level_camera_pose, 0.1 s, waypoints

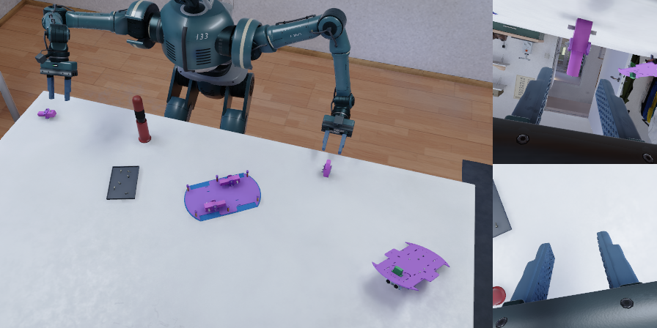R -637 1148 1347, -9 85 -52, -99 0 16, 46. L 305 1309 1255, -29 26 -92, 95 0 -30, 46. Base. Camera 1378, 0 74 67, 100 0 0
R341787587491585448401500516046 L576827564471526408595500470046 B500500500

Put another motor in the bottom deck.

L576828561472526408596500471046
